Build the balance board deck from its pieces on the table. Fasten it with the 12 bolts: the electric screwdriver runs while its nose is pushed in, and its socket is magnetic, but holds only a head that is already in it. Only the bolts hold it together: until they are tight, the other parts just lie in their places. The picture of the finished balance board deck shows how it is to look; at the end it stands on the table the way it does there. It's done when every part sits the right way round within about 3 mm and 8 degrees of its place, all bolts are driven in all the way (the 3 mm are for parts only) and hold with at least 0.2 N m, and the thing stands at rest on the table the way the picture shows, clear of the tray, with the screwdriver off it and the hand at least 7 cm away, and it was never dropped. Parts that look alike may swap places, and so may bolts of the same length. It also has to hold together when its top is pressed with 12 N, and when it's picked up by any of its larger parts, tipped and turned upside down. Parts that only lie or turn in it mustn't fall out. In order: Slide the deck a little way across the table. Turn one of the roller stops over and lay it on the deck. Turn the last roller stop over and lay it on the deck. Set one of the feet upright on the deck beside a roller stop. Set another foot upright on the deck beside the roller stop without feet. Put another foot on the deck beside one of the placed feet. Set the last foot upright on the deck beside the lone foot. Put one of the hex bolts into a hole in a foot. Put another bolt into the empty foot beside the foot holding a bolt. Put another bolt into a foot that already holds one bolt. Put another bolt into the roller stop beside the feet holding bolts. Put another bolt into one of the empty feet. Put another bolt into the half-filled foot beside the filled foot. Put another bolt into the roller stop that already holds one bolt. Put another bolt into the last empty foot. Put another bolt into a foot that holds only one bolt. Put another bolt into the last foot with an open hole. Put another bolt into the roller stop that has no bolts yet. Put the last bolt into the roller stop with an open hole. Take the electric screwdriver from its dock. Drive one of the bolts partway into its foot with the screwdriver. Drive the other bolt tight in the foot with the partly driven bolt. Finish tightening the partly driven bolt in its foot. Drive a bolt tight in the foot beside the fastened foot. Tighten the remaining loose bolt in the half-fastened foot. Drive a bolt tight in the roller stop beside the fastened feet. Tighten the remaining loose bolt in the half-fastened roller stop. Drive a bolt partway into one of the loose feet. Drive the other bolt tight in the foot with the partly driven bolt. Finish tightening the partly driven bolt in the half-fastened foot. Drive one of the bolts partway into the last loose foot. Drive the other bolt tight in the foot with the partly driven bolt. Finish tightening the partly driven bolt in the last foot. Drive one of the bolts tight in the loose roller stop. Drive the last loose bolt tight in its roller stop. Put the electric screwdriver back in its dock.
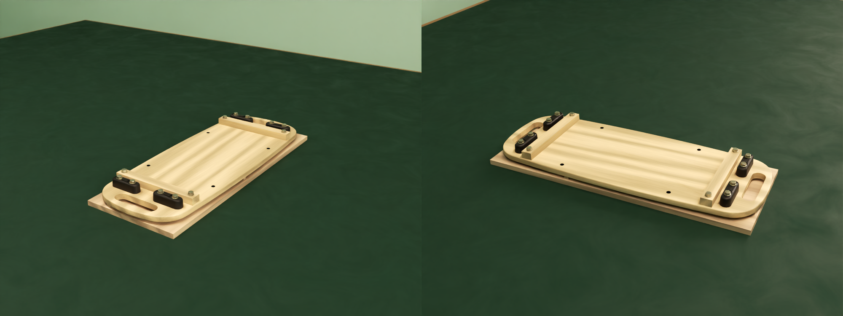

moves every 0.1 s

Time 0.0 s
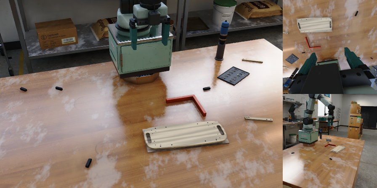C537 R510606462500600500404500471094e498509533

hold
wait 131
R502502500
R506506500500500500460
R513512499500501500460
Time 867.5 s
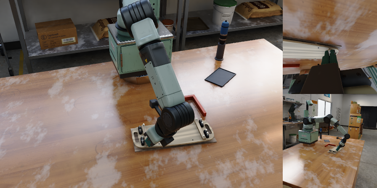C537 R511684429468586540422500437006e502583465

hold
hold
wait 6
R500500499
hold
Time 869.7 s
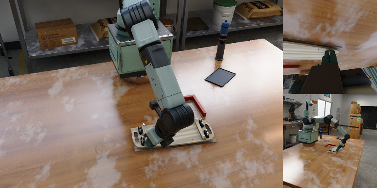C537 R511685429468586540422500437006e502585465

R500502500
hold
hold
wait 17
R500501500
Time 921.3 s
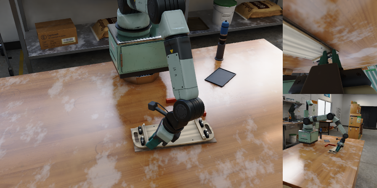C537 R511687430452586520464502407017e522576470

hold
hold
hold
hold
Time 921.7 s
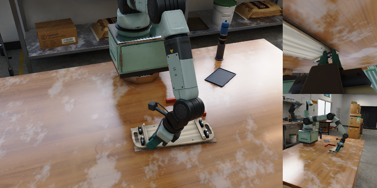C537 R511687430453586520464502407017e522576470

hold
hold
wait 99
R500499500
R500496500
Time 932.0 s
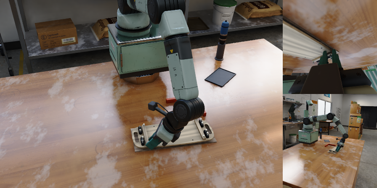C537 R511687430452586520464502407017e522576470

R501491503
R503487506499500500540
R508482512497501500540
R513478519496502500540
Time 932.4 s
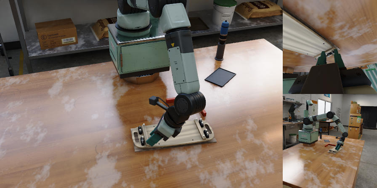C537 R513682433453586519463500407036e523570473

R518476527495503499534
R521476534494503499500
R523476538494503499500
R526475542493504499500
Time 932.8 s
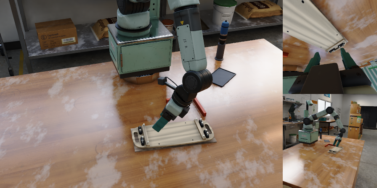C537 R521673446454588513460493409070e529555482

R525476541493504499500
R525477541494504498500
R524478541494504498500
R525478544494505497500
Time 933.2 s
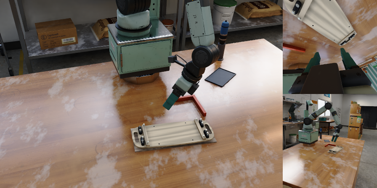C537 R532663462457590507454485412070e534541496

R525480545494505497500
R524482544494505497500
R524483543494504497500
R525483543495505496500
